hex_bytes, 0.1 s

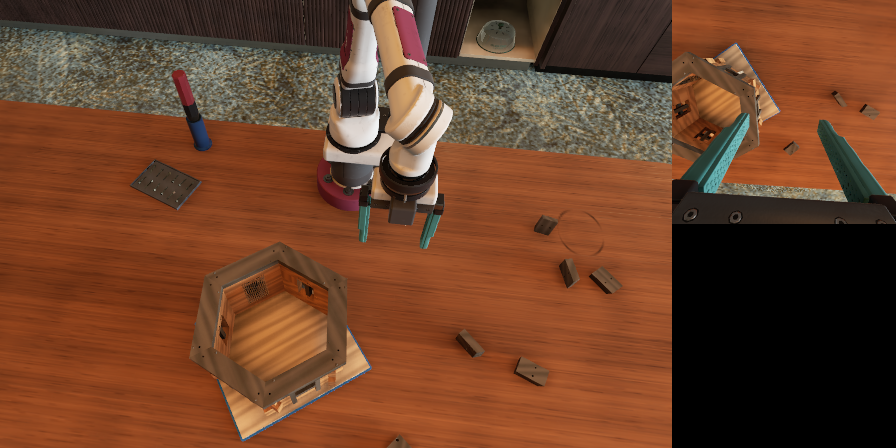R 89 604 356, 0 100 0, 99 0 -12, 80. Camera 936, 0 85 53, 100 0 0

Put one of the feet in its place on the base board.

8078247F3800800800000
